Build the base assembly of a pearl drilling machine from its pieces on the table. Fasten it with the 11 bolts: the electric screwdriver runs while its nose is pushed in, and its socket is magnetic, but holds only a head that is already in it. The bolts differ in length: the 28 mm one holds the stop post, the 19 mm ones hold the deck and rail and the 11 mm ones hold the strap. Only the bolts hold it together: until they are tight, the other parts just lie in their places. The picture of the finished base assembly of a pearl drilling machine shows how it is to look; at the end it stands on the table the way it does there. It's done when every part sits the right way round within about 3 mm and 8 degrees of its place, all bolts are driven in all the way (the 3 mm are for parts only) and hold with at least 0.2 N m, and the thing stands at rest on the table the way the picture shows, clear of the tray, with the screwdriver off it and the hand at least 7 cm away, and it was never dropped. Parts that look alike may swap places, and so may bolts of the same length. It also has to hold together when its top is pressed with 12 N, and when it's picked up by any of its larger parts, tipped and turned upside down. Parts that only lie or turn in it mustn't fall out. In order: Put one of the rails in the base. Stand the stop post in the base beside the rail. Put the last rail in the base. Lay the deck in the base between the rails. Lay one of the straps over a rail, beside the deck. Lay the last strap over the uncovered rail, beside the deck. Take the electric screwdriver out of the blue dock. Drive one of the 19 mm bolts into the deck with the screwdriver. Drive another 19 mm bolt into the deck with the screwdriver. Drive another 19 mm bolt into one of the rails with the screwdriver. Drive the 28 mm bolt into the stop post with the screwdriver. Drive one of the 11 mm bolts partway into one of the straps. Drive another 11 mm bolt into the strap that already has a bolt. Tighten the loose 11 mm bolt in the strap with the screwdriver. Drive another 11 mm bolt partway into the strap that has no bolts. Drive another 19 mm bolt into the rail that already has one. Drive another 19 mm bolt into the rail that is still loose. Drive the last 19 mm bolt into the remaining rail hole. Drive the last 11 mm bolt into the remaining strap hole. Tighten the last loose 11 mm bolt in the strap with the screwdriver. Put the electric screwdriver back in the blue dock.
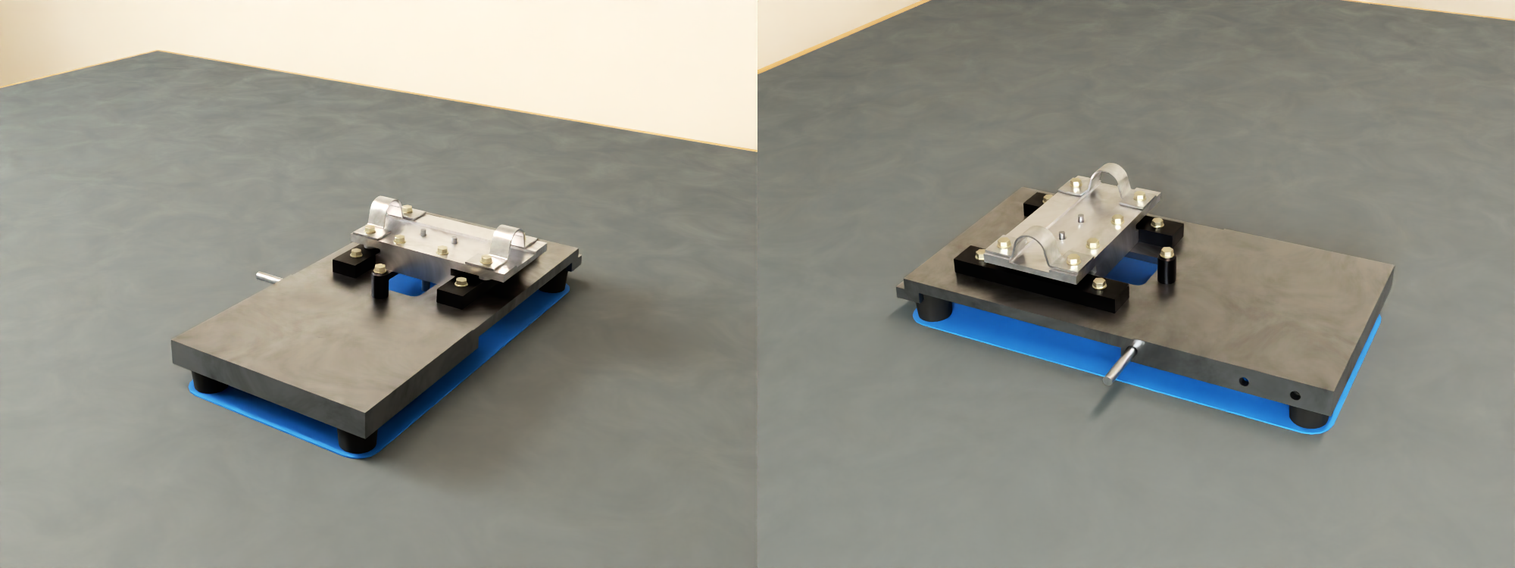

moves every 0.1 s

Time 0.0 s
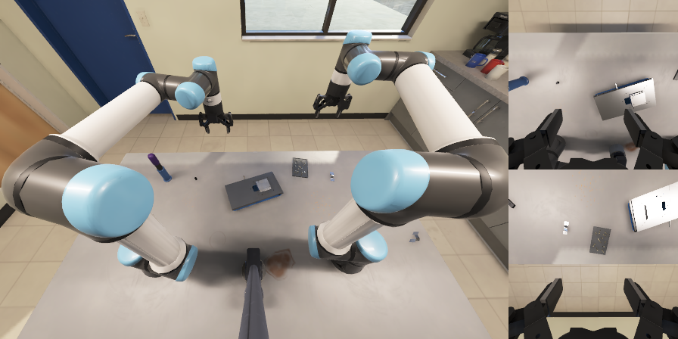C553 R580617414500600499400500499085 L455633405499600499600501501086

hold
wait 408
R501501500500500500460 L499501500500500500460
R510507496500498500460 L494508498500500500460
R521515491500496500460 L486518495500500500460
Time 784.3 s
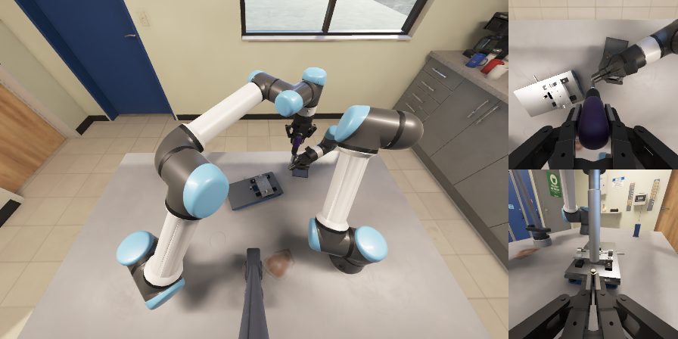C553 R549689395415514450449501586003 L547638395500600500600500501034

hold
R500500500
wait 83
R500499500 L500499500500498500500
R500497501 L500500500500493500500
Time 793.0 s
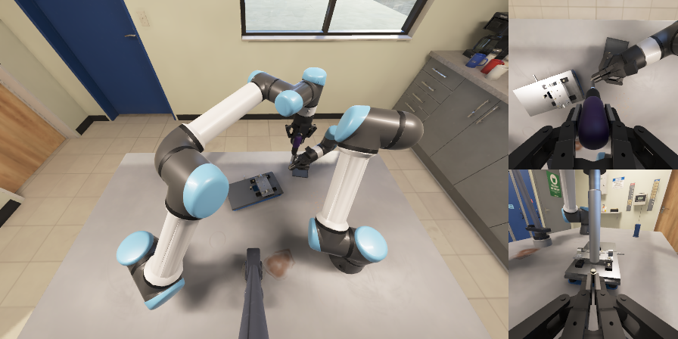C553 R549688395415514450449501586003 L548638395500600500600500504034

R500495502 L500501500500489500500
R500494502 L500501500500488500500
R500495501 L499501500500490500500
R500497500 L499501500
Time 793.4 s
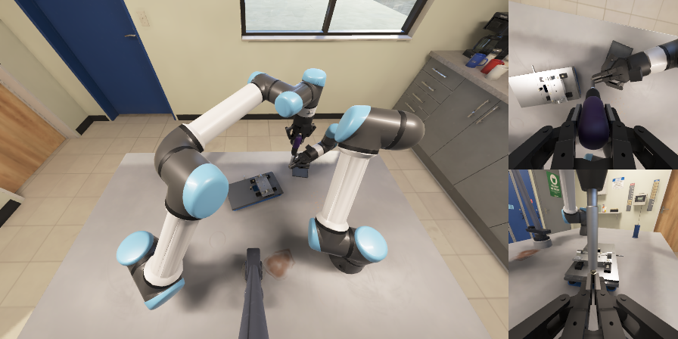C553 R549686396415514450449501586003 L547639395500600501598500519034

R500498500 L500501500500498500500
hold
R500499500
R500498500
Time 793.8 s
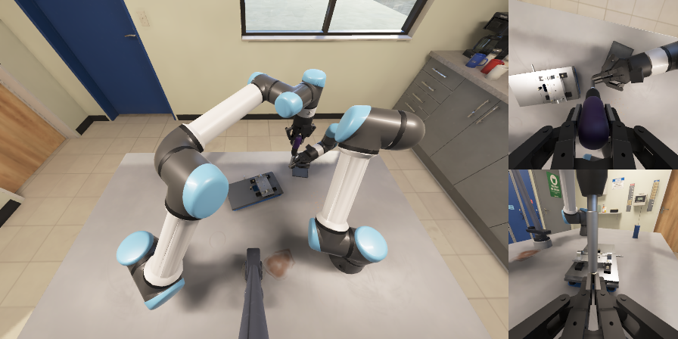C553 R549686396415514450449501586003 L547639395500600501598500520034

R500498500
R500498501
L500500500500499500500
R499499500 L500500499500497500500
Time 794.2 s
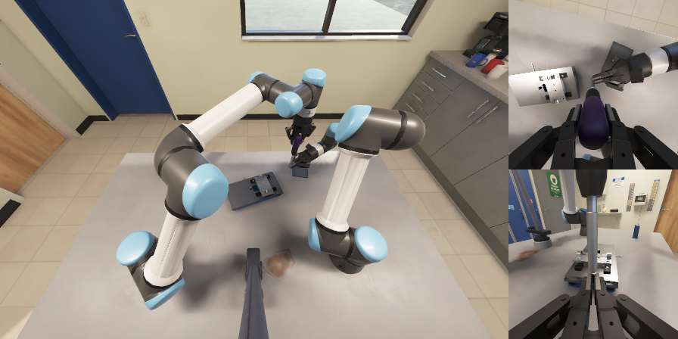C553 R549685396415514450449501586003 L547639395500600501598500521034

R499500499 L500501499499496500500
L500501500499501500500
R501499499 L500501501500505500500
L500500500500506500500
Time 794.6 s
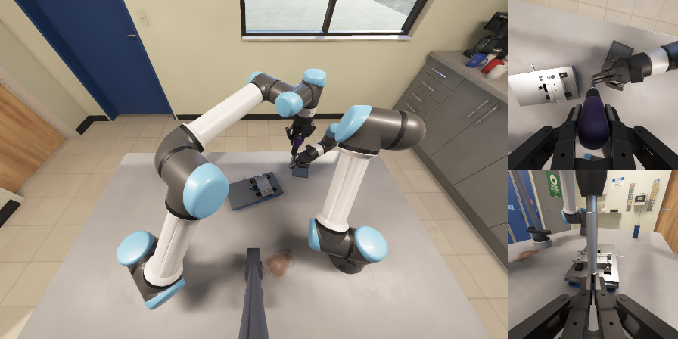C553 R549685396415514450449501586003 L548639395500600500598500519034

R502499499 L499500500500505500500
R502499501 L499501500500500500500
L500501500500494500500
R500500501 L500499500500492501500
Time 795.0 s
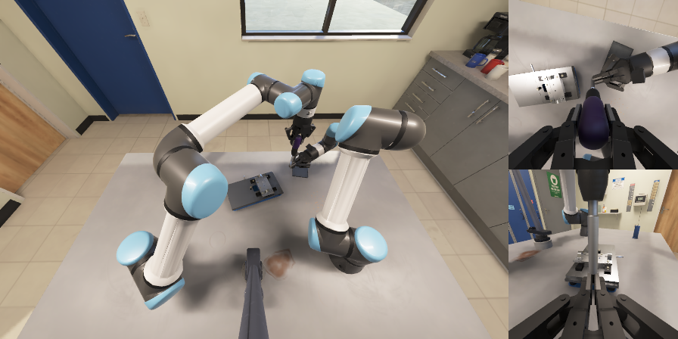C553 R550685396415514449449501586003 L547639395501600501598499522034

R499500501 L500499500500494501500
R499499500 L500499500500501501500
L500499500500508500500
R500498499 L500499500499513500500
